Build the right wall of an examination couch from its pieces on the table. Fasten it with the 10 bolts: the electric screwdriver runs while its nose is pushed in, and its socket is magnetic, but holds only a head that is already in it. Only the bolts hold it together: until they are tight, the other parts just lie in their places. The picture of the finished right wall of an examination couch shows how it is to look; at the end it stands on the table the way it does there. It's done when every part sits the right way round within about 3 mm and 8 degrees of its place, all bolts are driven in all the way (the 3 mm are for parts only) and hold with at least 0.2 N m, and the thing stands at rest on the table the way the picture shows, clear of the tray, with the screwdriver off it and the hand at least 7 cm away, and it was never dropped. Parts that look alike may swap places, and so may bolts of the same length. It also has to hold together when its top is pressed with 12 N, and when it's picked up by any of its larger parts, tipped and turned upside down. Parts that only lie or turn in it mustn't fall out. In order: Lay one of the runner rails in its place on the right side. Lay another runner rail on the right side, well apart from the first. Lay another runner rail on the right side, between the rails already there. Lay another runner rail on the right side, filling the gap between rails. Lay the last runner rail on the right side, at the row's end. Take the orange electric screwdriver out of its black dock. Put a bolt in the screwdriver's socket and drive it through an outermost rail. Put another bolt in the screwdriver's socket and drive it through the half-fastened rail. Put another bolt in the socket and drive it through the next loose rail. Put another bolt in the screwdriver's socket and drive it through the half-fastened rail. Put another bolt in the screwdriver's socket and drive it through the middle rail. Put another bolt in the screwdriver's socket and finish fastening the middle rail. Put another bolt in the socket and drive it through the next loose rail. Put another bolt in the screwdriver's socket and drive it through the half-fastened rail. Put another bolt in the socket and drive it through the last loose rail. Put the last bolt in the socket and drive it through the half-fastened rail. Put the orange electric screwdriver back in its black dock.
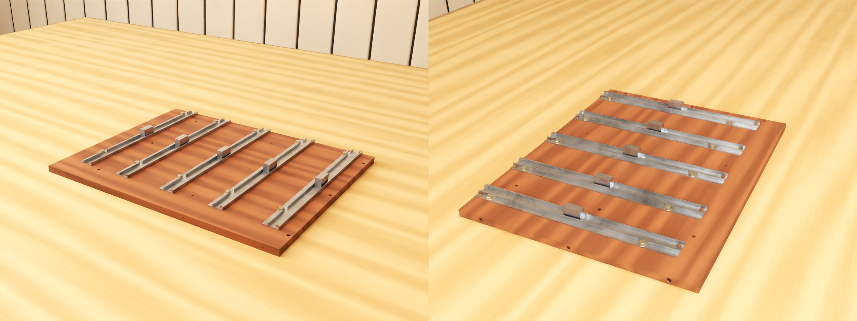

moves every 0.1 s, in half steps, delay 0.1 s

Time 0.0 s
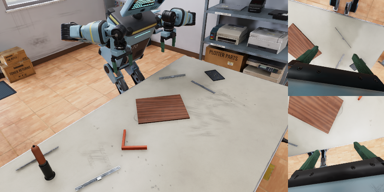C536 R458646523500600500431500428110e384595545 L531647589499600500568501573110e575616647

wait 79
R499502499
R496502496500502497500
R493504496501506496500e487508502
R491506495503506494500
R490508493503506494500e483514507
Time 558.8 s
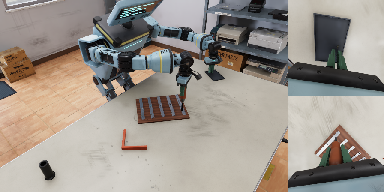C536 R544678495500600500452500412031e466624499 L617709606501600500401501486007e574652670

R499514501
hold
hold
R500512500
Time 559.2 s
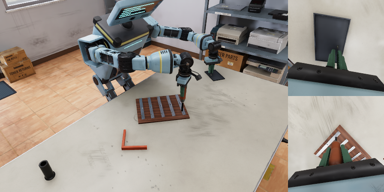C536 R544679496500600499452499412031e466624499 L616709606501600500401501486007e574652670

hold
R499512501
hold
hold
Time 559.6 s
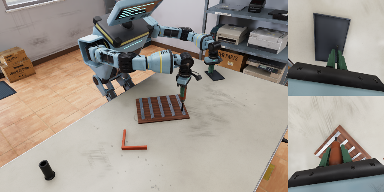C536 R544679496499600499452499412031e466625499 L616709606501600500401501486007e574652670

hold
L500502497500494500500
R499512499 L498504493500486500500
L498506490499480501500
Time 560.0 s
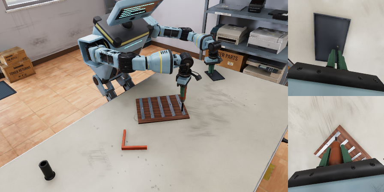C536 R544679496500600499452499412031e466625499 L616710605501600500402501483007e574653669

R500514500 L498506490499482501500
L498510496500490500500
R499512501 L499512499
L501512499
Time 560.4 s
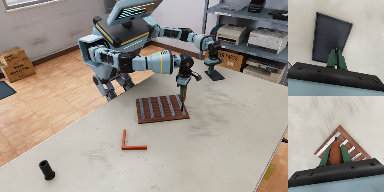C536 R544680496499600500452499412031e467625499 L616711604501600499404501472007e574654669

L501510499
R499514499 L501510499
L501508499
L500500500
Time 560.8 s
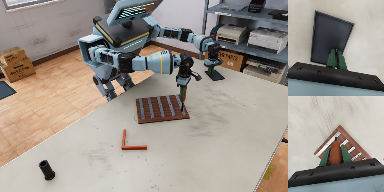C536 R544680496500600500452500412031e466625499 L616713604501600499404501473007e574654668

hold
hold
R499512501 L501500499
hold
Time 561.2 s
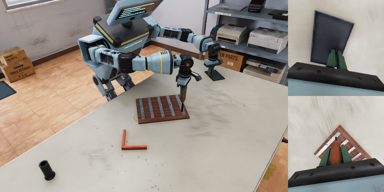C536 R544680495500600500452500412031e466625499 L616713604501600499404501473007e574654668

hold
L501500499500500500492
L501502499
R500514500
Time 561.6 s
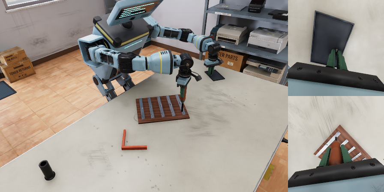C536 R544680496500600499452499412031e466625499 L616713604501600499404501473002e574654668

hold
hold
hold
hold
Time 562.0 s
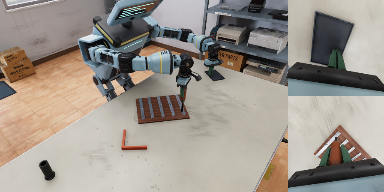C536 R544680496499600500452499412031e467625499 L616713604501600499404501473002e574654668

hold
hold
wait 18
R495508493507500498500 L500494500501500501500
R491504486514500494500 L500482500
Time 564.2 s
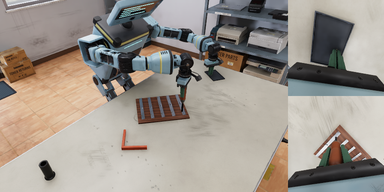C536 R544680495500600501452501412031e466625498 L616712604501600500404501473002e574654668

R485506475523500489500 L494476495496506504500
R481510467530500484500 L484478488489512506500
R480514466532500483500 L466484478482518508500
R481516467530500484500 L449488467477522511500
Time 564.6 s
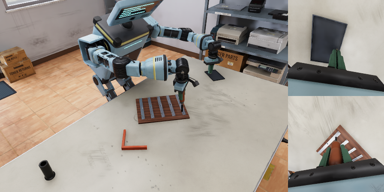C536 R539680488513596524454528416031e457630491 L610707600495599490402494483002e574653671

R486516471528500487500 L431488460474524511500
R487512478522500490500 L418490453472526510500
R491500486514500494500 L414492449471526509500
R496488496 L414492449471524509500e491506519
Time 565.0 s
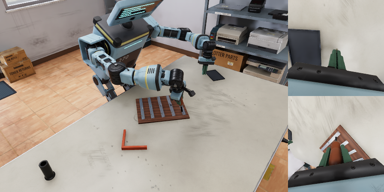C536 R537681483520590538456543421031e453635488 L595705591486596474401486502002e572655676

R500472503 L412492448469522507500
R505464507500498503500 L412494448469522504500
R506466524 L412494448469522504500
R509468543503498503500 L414492449468522503500
